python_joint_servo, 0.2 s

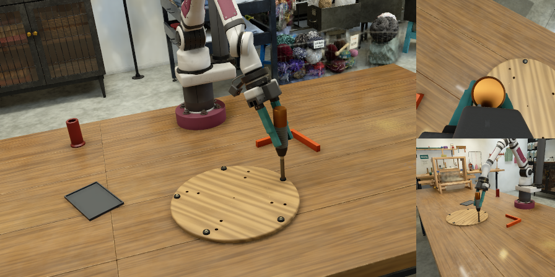R joints -6 31 107 26 22 -55, 486 93 131, 41 22 -88, 45 -89 -1, 32. Camera 1395 -280 634, -88 19 -45, 25 96 -10
arm.servo_j([-0.107, 0.534, 1.870, 0.455, 0.384, -0.958])
arm.gripper.move(0.032)

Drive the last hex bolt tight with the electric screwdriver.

arm.servo_j([-0.108, 0.541, 1.870, 0.457, 0.379, -0.957])
arm.gripper.move(0.001)
